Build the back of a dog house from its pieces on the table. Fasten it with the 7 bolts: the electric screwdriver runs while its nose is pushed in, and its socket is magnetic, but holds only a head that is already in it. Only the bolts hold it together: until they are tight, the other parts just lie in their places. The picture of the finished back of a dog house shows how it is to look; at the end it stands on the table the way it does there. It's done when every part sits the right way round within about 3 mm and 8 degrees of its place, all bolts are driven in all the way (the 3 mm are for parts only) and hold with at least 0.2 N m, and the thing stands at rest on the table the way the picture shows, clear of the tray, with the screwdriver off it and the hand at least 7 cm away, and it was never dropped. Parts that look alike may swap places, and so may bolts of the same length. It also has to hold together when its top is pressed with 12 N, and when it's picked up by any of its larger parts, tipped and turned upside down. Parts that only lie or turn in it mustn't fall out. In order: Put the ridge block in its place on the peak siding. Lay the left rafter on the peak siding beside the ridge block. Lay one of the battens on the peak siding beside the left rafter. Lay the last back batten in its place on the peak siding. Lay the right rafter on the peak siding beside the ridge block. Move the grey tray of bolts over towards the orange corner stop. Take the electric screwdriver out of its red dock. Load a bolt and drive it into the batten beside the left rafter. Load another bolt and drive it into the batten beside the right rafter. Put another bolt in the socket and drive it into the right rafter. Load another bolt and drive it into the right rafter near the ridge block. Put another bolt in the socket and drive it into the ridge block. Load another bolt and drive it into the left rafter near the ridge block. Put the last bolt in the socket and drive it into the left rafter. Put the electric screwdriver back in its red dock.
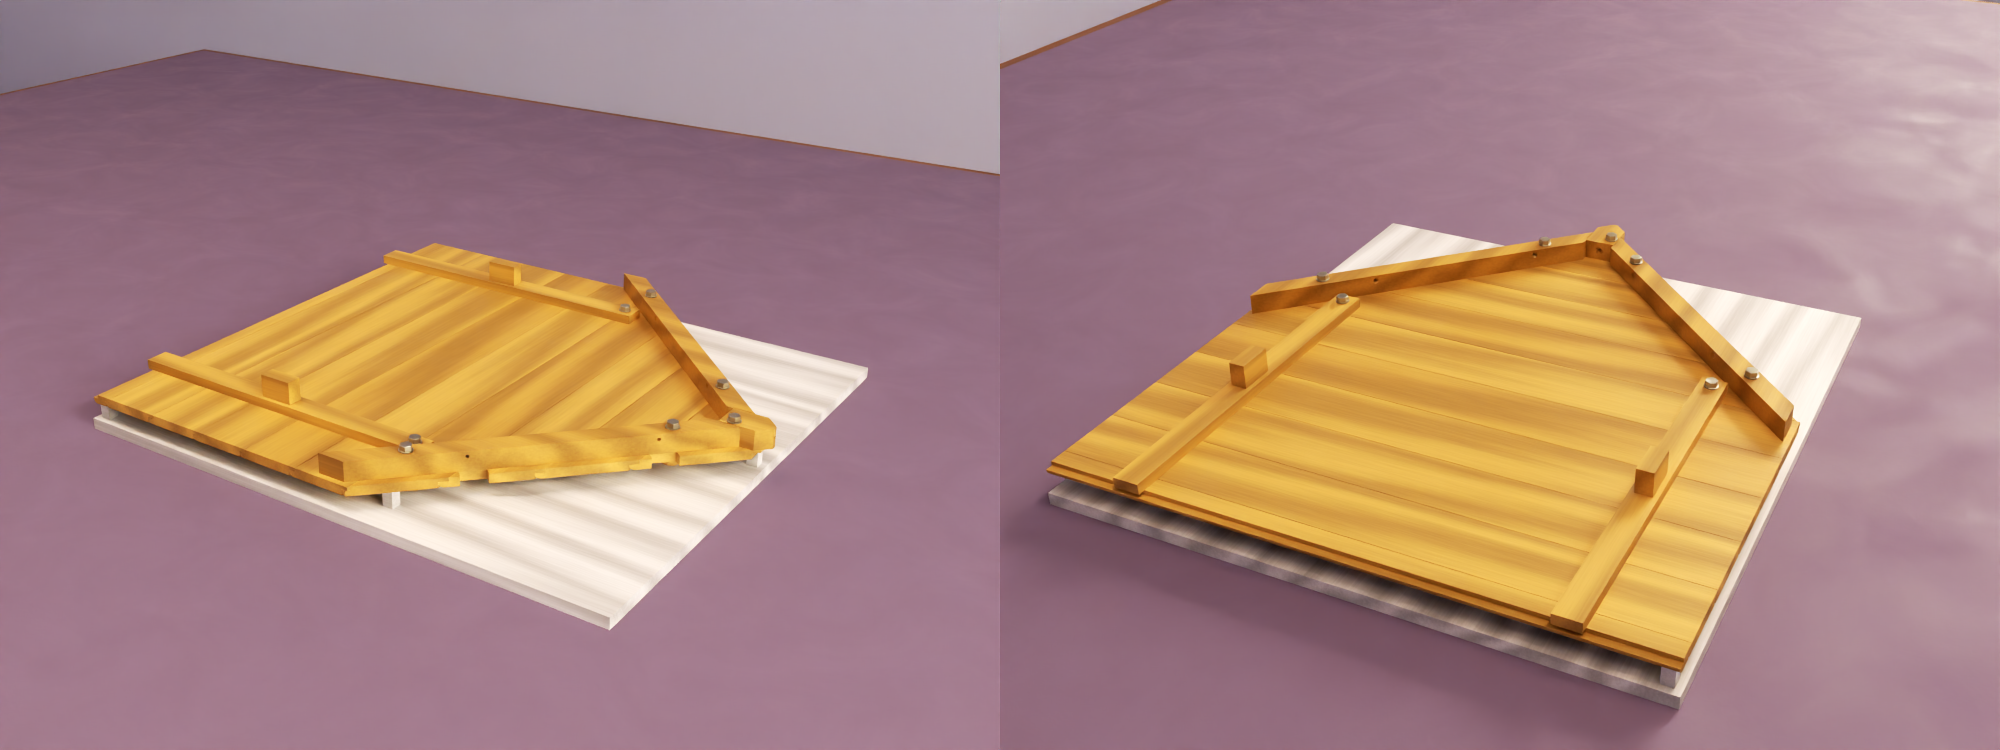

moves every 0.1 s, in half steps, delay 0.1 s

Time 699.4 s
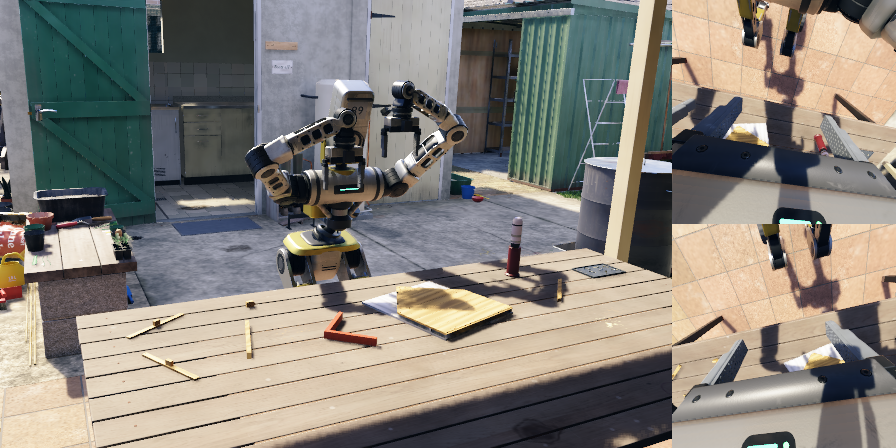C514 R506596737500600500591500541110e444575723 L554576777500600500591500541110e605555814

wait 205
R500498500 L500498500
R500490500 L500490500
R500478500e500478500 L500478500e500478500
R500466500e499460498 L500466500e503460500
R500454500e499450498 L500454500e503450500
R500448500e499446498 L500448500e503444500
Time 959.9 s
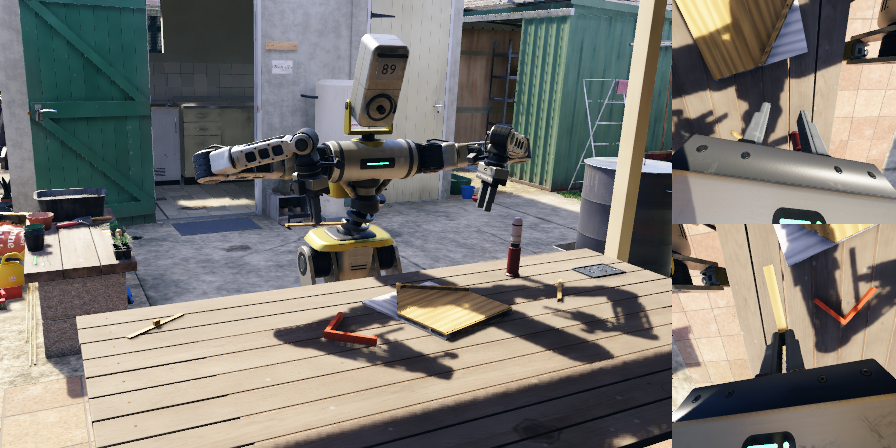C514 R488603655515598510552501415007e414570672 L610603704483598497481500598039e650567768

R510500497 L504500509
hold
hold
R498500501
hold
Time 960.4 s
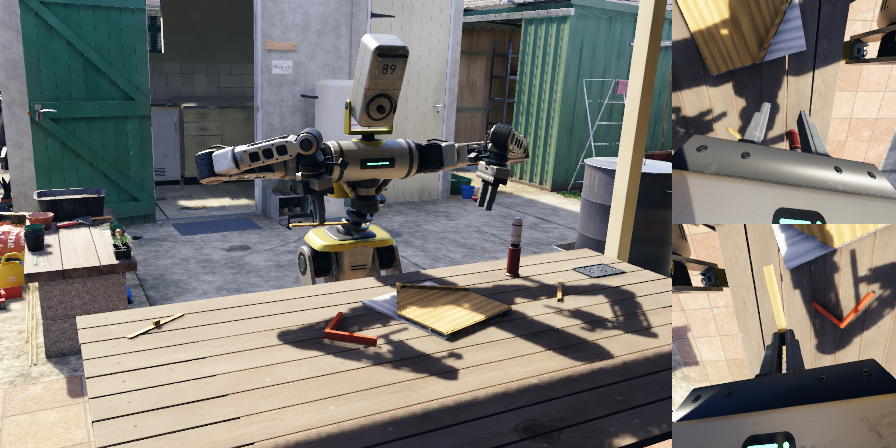C514 R490603654515598510553501415007e416570670 L611603706483598496479500598039e650567772

hold
hold
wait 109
R507502500500504500500
R518506502500508500500
R537514503500516500500
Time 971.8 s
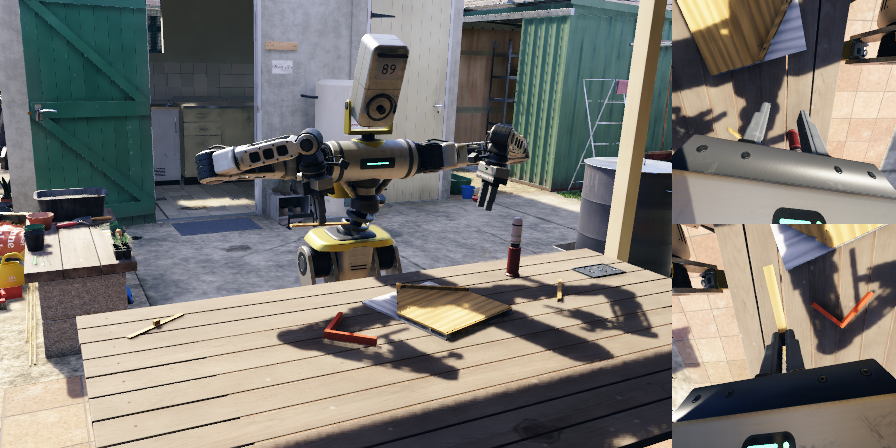C514 R491603655515598509551501414007e417570669 L611603706483598496479500598039e650567772

R553522506500526497500
R572528505500532497500
R587532505500536497500
R594534505500536497500
R594536505500534497500
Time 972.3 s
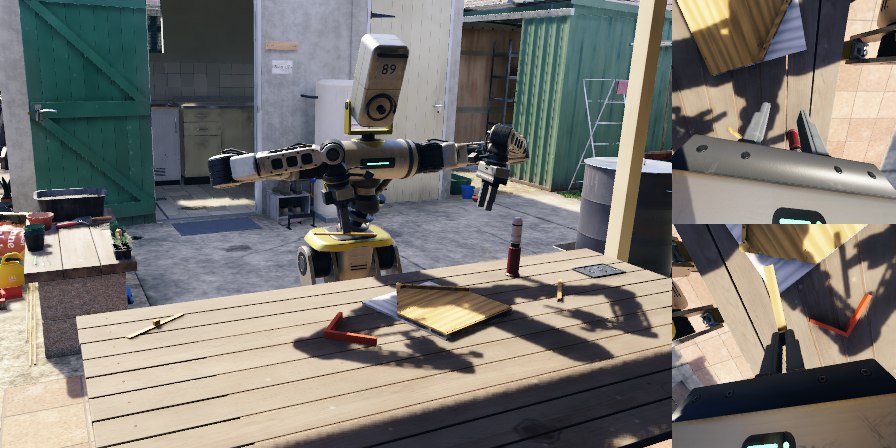C514 R509611656518598506526501403007e427571658 L611603706483598496479500598039e650567772

R591538504500532497500e580504451
R590538502498530497500
R590536502498530497500
R594536505500530497500
R595536506500528497500
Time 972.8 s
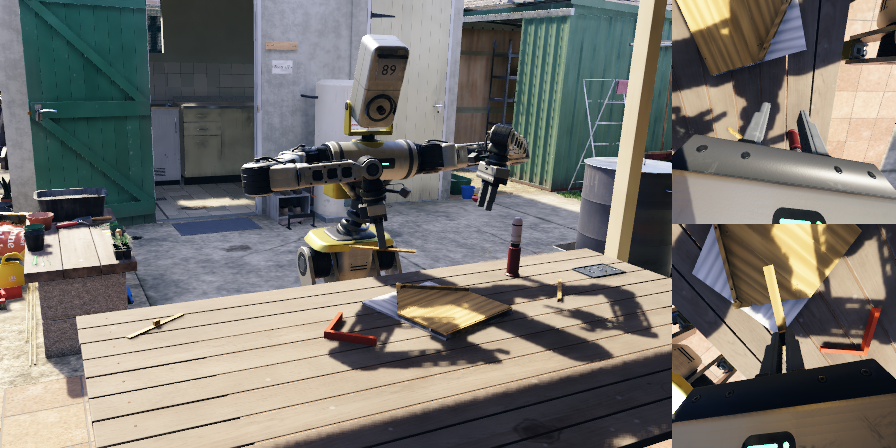C514 R535621657521598500496501400007e450573645 L611603706483598496479500598039e650568771

R595536506499528498500
R594534505498528497500
R588532504498528497500
R587534502499528498500
R589540501499530498500
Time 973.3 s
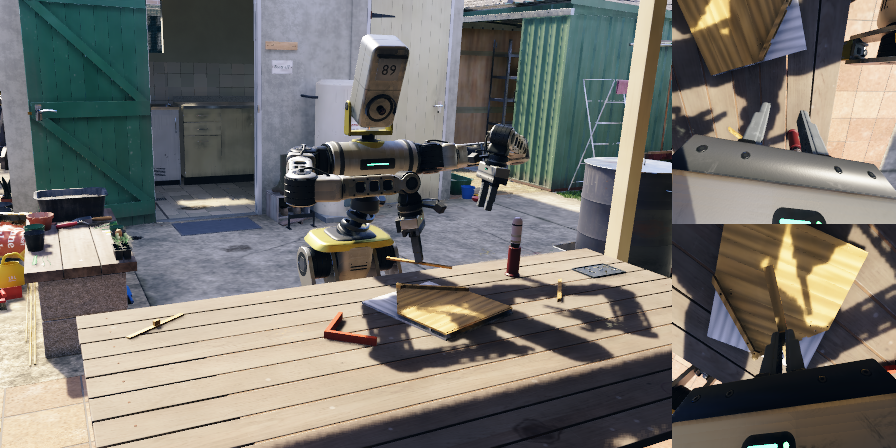C514 R560631659521598494470500405007e477578641 L611603706483598496479500598039e650568771

R590540500498530497500
R594536502498532497500
R596534503498534497500
R596532503498536497500
R587534505499536498500
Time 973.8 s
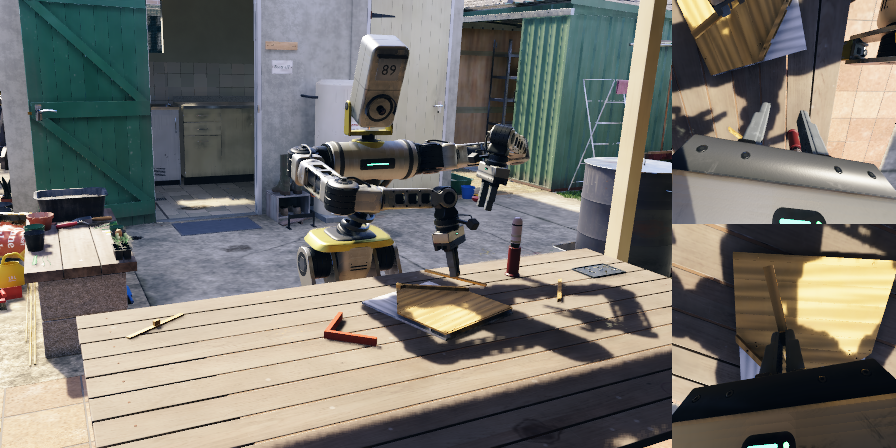C514 R586641660520597487442500418007e503584647 L611603706483598496479500598039e650568771

R577538504497534500500
R557540504496526498500
R536538502498518497500
R516532498499510498500
R504522499500504500500
